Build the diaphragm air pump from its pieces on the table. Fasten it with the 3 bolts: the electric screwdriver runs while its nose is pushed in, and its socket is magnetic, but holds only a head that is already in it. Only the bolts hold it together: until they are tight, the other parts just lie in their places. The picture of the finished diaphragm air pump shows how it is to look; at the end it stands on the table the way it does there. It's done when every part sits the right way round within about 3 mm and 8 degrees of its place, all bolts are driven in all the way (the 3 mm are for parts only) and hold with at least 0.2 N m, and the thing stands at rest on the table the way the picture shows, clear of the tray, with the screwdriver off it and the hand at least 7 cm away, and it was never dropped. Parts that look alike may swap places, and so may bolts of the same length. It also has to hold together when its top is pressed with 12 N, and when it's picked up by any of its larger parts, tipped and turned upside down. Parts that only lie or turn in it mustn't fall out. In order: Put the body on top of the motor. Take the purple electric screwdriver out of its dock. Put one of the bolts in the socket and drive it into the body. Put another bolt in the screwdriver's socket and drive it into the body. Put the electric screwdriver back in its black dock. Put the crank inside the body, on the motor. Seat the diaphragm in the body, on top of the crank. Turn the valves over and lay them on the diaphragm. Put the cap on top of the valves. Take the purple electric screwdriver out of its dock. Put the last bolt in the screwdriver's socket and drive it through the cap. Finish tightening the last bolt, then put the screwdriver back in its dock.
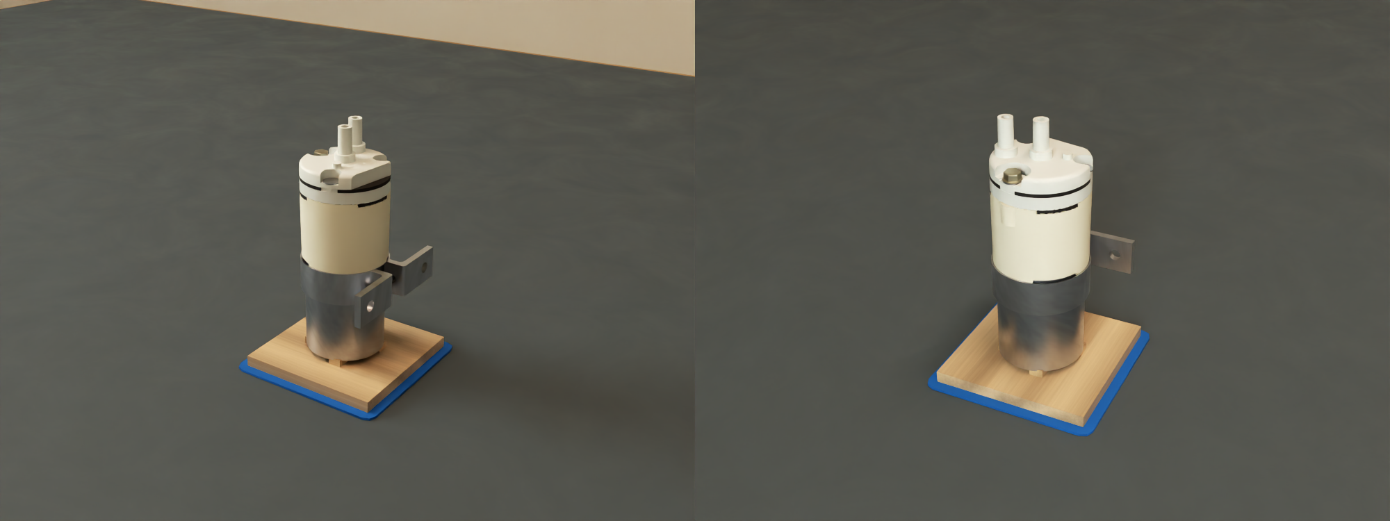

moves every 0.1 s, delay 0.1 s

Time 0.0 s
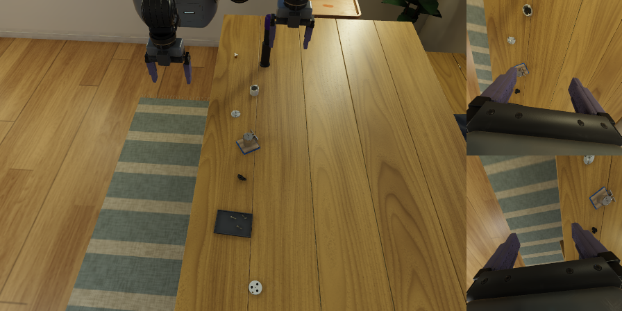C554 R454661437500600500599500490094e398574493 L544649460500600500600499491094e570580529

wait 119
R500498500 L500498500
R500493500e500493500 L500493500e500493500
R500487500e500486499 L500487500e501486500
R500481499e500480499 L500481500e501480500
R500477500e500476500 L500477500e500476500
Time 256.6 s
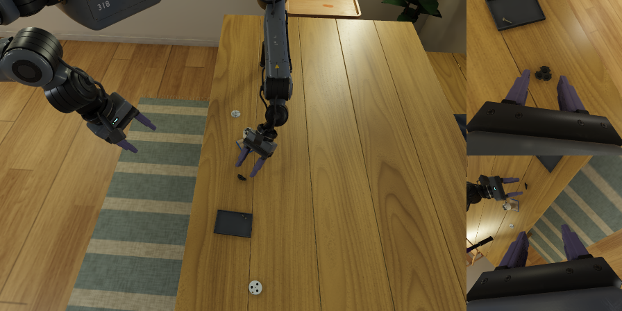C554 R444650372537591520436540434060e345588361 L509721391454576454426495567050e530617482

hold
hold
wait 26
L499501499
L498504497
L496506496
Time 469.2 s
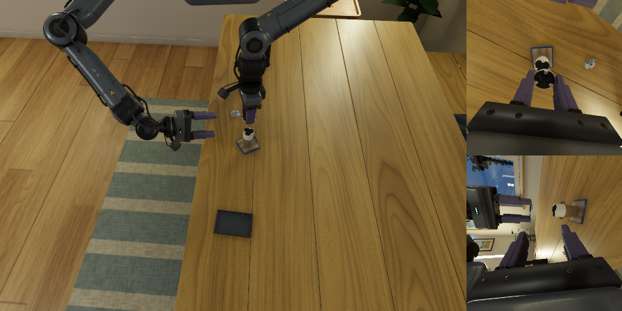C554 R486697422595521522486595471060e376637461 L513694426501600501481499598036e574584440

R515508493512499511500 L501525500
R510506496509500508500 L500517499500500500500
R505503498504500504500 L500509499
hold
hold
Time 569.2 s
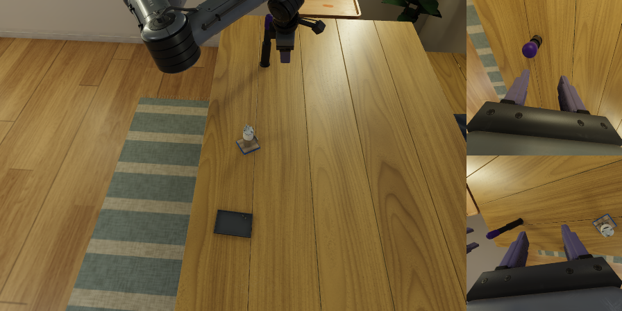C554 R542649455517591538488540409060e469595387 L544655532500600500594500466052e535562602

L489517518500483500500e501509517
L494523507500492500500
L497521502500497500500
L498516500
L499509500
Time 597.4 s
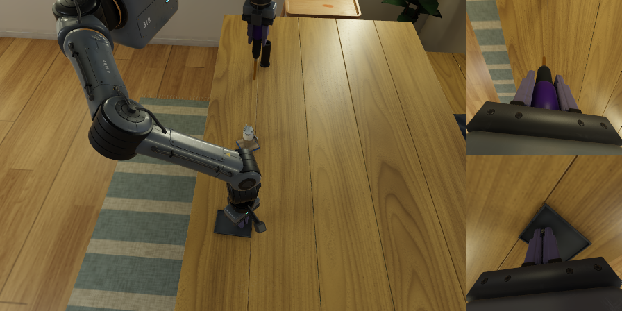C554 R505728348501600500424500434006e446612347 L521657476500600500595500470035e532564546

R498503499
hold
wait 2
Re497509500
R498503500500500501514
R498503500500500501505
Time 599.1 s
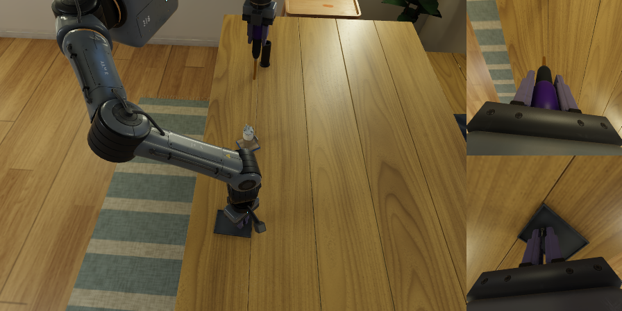C554 R505725348500600499425500434011e444613346 L521657476500600500595500470035e532564545

R495488503
hold
R499499500500501500495
hold
hold
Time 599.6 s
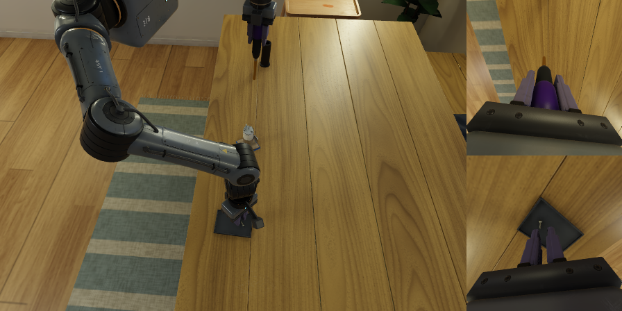C554 R503722348499600499424499435014e442611345 L521657476500600500595500470035e532564545

hold
hold
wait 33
R502499501500504500500
R504498502500511500500
R505497502501515500500
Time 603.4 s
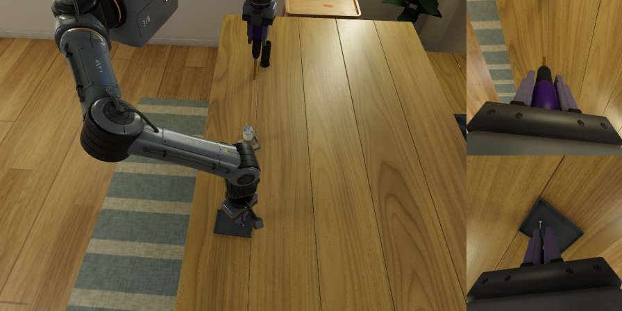C554 R504722349499600499419499441008e443612345 L521657476500600500595500470035e532564545

R504496502501515500500
R503497501500511500500
hold
R500500500500501500500
hold
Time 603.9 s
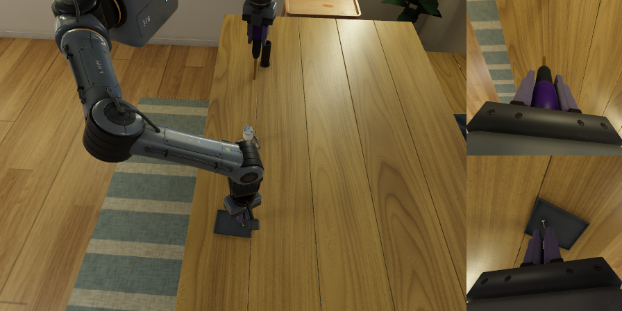C554 R505721349499600500411499455008e443612345 L521657476500600500595500470035e532564545

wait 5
R501502500
R501505500
R500509500500500499500
R499511500499500499500
R499511499
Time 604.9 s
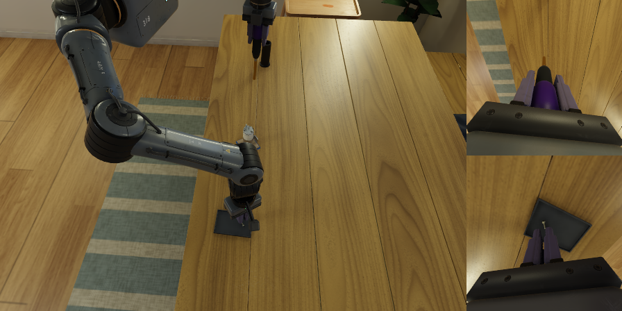C554 R505723349500600500411500455008e443613346 L521657476500600500595500470035e532564545

R500511500500499500500
R500509500500499500500
R500506500
R500503500
R500503500
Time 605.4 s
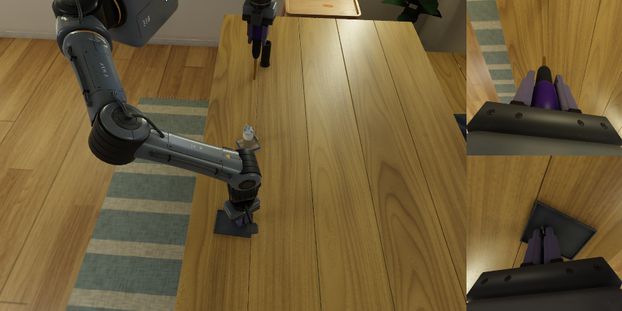C554 R505728349500600499411500454008e444616347 L521657476500600500595500470035e532564545

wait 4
R500501500500500500497
hold
hold
R500501500500500500506
R500501501500500500497
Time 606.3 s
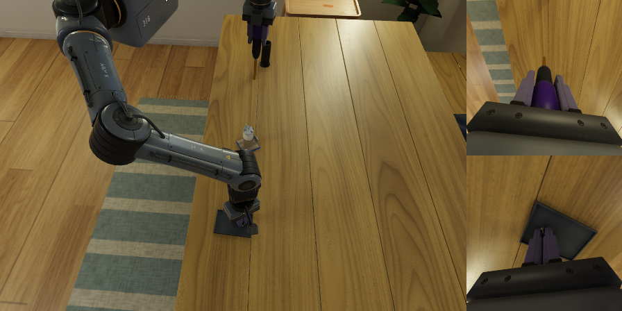C554 R505729349500600499411500454002e444616347 L521657476500600500595500470035e532564545

hold
hold
R500501501500500500506
hold
hold
hold
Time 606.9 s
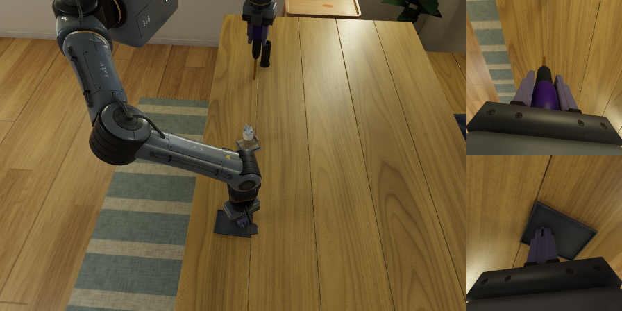C554 R505729349500600499411500454002e444616347 L521657476500600500595500470035e532564545

hold
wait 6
R500500500
R500492500
R500482499
R501476499
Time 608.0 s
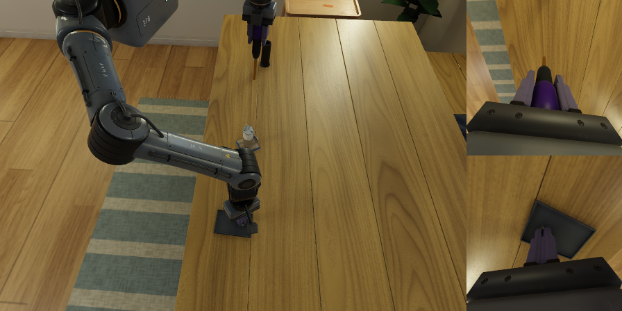C554 R505726349500600499411500454002e444616346 L521657476500600500595500470035e532564545

R501475500
R500483501
hold
R500500500
hold
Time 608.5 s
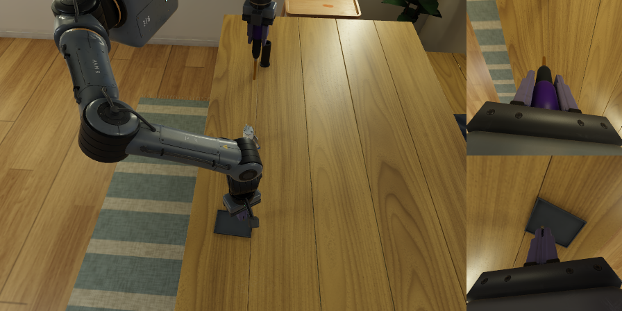C554 R505718349500600499411500454002e441611345 L521657476500600500595500470035e532564545

hold
R500500500
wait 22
R500495501500499499500 L500498497
R500488504501498499500 L500497492
R501485510505492498500 L501496486
R502487518509484496500 L501495483499500499500
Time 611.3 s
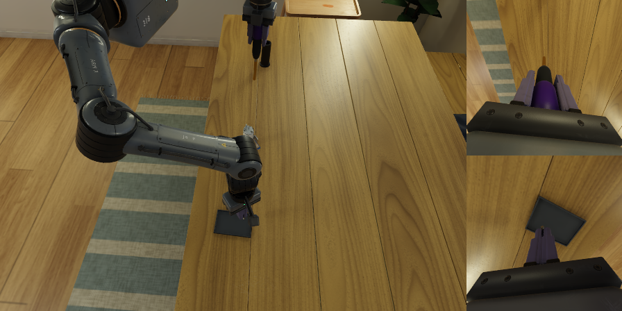C554 R505715350501600500412501453002e440610344 L521656474500600500595500470035e532564544

R503490524511478493500 L500495481
R504492527512475490500 L500495480
R503493528512475489500 L500495480499500500500
R502492529512475488500e487498496 L500494480
R503491528512475486500 L500494480499500499500
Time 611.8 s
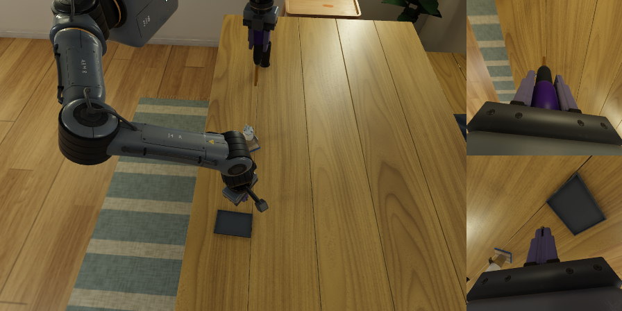C554 R507710363511597522439524424002e433609342 L521654464501600499595499470035e532563535

R504491527511476485500 L501494480
R504492527511477484500 L502495480e496495483
R503492528510477482500 L503495480499500500500
R503492528509478480500 L502494479
R503492529509479479500 L501494479499500499500
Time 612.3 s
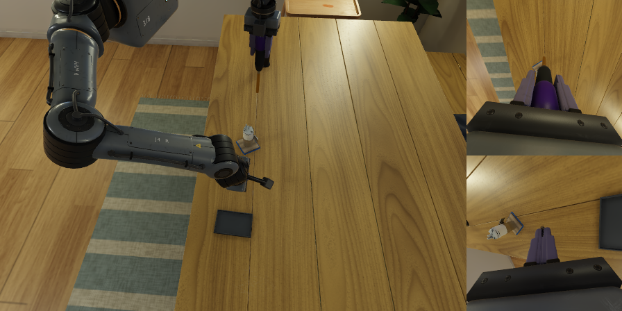C554 R508705378522585548490551415002e427609340 L522651453502600497595498470035e530561525

R504491529508480479500 L501494479
R504491527508481478500 L500494480499500499500
R503491527507482476500 L500494480
R502491526507483475500 L500495479
R502490526507485475500 L501495479499500500500
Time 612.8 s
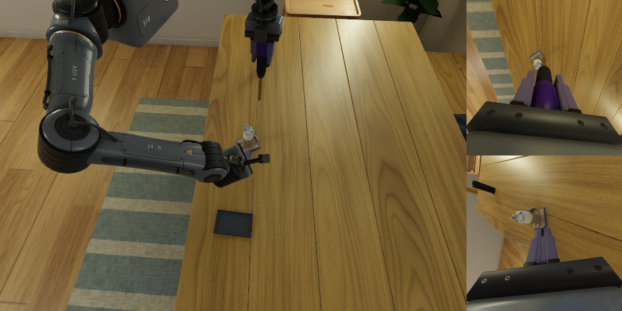C554 R510700394531565569544555429002e423613340 L522649441503600496595496470035e528561516

R502491527506486474500 L502495480
R501491528506487473500 L501495480499500499500e491497484
R502489528506489472500e503510502 L500495480
R503488527505491472500 L500495479499500499500
R503488526505492471500 L501495479
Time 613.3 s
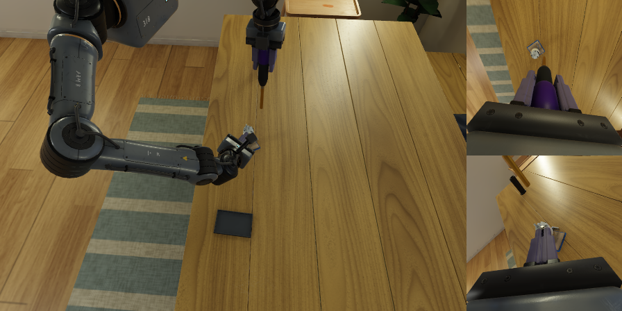C554 R511694410537539584582528451002e423619341 L522646430504600495595495470035e523560506

R501492522504494475500 L501495483499500500500
R501495515503496482500 L501496487
R502497508502498489500 L500497492
R501499503
L500499500
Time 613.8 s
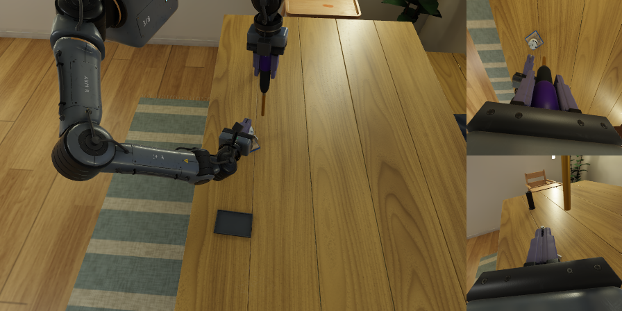C554 R512690420540518590592495461002e425625343 L522645422504600494595495470035e520561499

hold
hold
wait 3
R506498499
R513496498
R517495498500499500500
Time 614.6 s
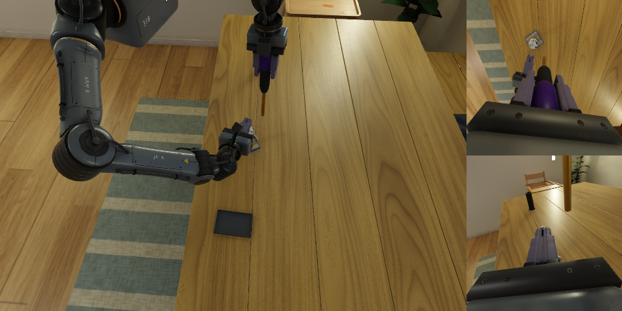C554 R513690420540518590592495460002e425625343 L522645422504600494595495470035e520561499

R518495498
R518495498
R517496498
R512497498
hold
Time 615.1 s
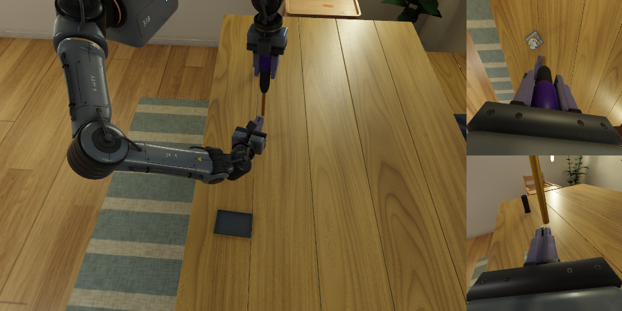C554 R522688418539518590592495461002e432626344 L522645422504600494595495470035e520560499

hold
hold
Re496505500
hold
hold
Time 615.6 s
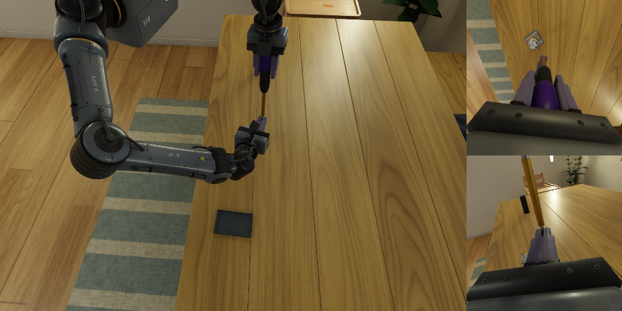C554 R524687418539518590592495461002e432627345 L522645422504600494595495470035e520561499

hold
R500500500500501500500
R500500501501501501500
hold
hold
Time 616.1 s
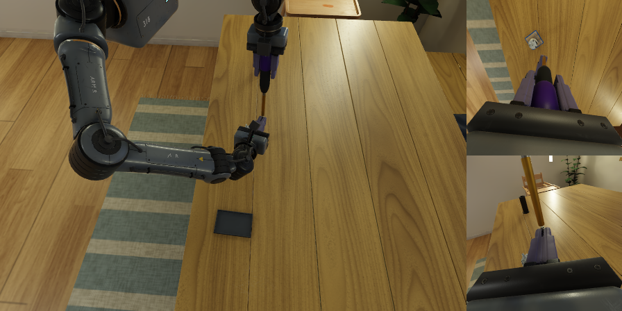C554 R523687418540517590592496460002e431627344 L522645422504600494595495470035e520561499

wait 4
R499500500500499500500
R499500500499498500500
hold
hold
hold
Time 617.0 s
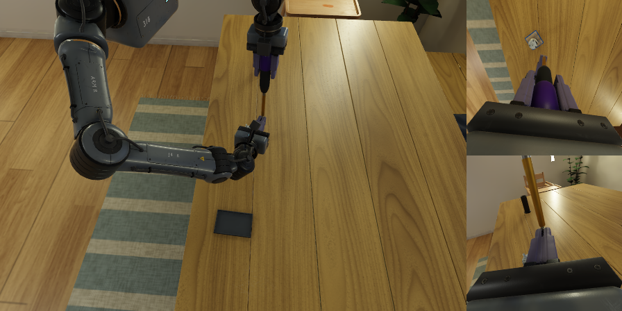C554 R523687419538518591592496462002e432627345 L523645422504600494595495470035e520561499

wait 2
R500498500
R500497500
R500496500
R500495501
R500494501
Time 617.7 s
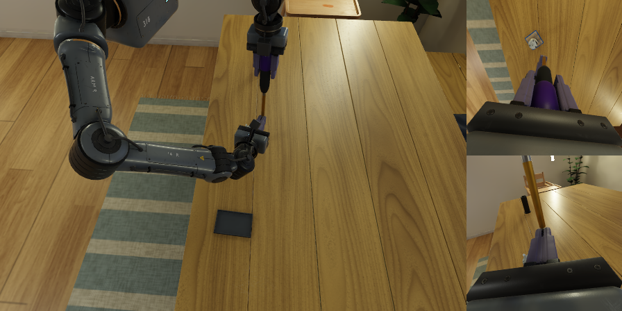C554 R523686419538518591592496462002e431626344 L522645422504600494595495470035e520561499

R500493501
R500493501
R501493500
R501494500
R500495500
